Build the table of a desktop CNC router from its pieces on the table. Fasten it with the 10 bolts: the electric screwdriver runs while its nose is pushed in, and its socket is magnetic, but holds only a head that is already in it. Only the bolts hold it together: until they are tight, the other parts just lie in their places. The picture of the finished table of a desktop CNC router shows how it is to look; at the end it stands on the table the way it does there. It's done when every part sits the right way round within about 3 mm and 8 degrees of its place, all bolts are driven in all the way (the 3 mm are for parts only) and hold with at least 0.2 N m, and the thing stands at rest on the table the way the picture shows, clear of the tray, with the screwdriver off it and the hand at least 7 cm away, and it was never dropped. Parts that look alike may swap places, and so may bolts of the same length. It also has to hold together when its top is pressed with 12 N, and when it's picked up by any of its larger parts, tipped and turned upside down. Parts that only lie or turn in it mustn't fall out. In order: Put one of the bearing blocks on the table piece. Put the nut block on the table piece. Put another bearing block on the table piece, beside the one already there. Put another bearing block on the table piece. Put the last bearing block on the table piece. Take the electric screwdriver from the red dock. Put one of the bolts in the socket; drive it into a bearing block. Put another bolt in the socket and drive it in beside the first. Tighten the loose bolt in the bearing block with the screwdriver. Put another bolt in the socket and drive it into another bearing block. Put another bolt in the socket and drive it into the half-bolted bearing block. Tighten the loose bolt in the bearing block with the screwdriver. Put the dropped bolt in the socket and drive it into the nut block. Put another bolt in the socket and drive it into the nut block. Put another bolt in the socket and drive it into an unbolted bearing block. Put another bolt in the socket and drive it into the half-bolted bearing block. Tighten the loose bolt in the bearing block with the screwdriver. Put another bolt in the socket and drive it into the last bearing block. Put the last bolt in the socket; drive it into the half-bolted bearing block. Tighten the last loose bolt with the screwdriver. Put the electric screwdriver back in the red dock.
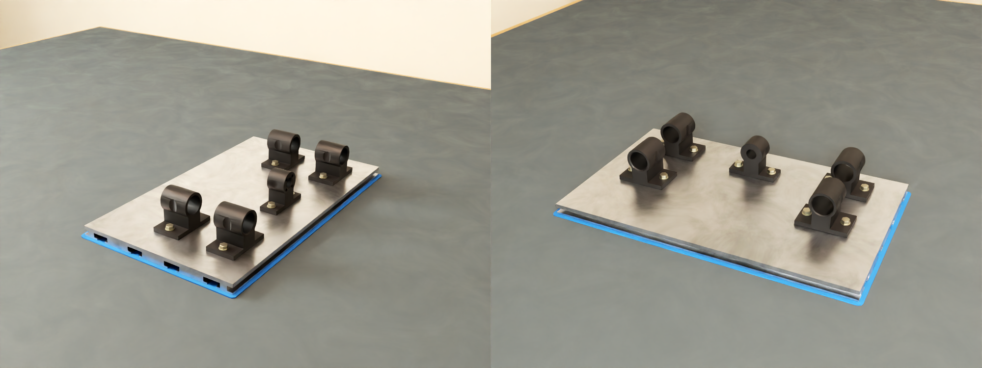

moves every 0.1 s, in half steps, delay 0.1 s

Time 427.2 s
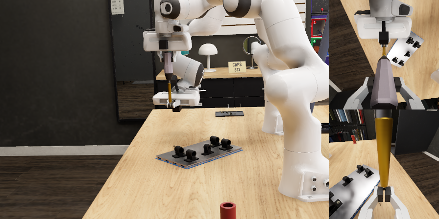C513 R502611747466519408406501535003e582500777 L502564747501600501595500467033e574506651

L500498500500462500500
L500498500500462500500
L500498500500462500500
L500500500500462500500
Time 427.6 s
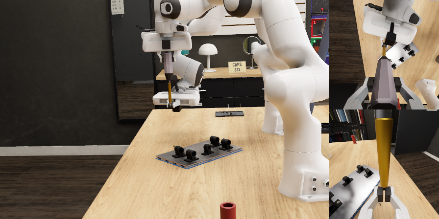C513 R502611747466519408406501535003e582500777 L502564747500600501600500500033e575506651

L500500500500462500500
L500500500500462500500
L500500500500462500500
L500500500500462500500
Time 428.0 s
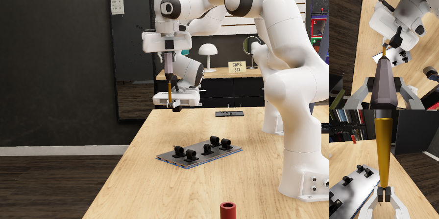C513 R503611747466519408406501535003e582500777 L502564747500600501596500529033e575506651

L500500500500462500500
L500500500500462500500
R500498500 L500500500500462500500
L500500500500462500500
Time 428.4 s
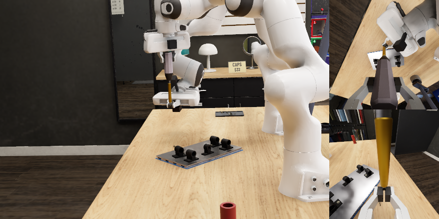C513 R503611747466519408406501535003e582500777 L502564747500600501584500555033e576506652

L500500500500466500500
L500502500500480500500
L500500500
hold
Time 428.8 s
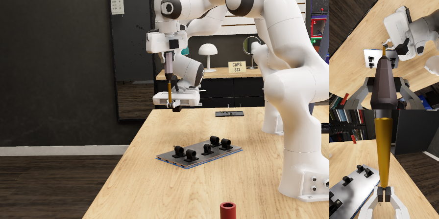C513 R502611747466519408406501535003e582500777 L502564747500600501574500568033e576506652

hold
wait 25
L500500500500502500500
L500498500500508500500
L500498500500516500500
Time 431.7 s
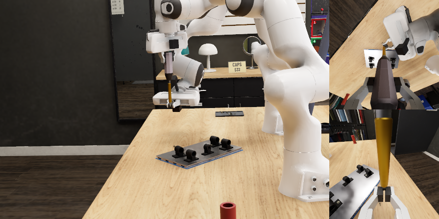C513 R502611747466519408406501535003e583500777 L502564747500600501575500566033e576506652

L500500500500522500500
L500500500500526500500
L500500500500532500500
L500500498500536500500
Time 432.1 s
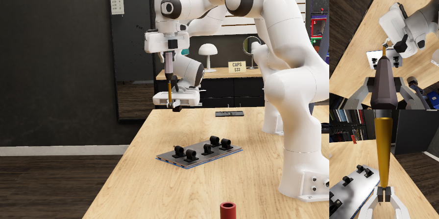C513 R503611747466519408406501535003e583500777 L502564747500600501587500549033e576506651

L500500498500538500500
L500500500500538500500
L500500500500538500500
L500500500500538500500
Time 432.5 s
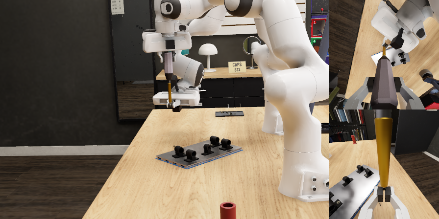C513 R502611747466519408406501535003e583500777 L502564747500600501597500523033e575506651

L500500500500540500500
L500500500500538500500e503502504
L500500500500538500500
L502500502500538500500
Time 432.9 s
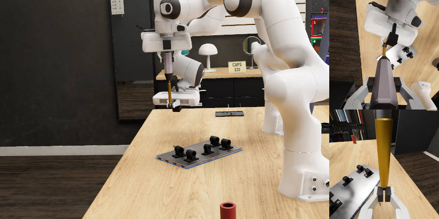C513 R502610747466519408406500535003e583499777 L502564747500600501600500493033e575506651

L502498500500538500500
L500496500500536500500
L500498500500536500500
L500498500500530500500
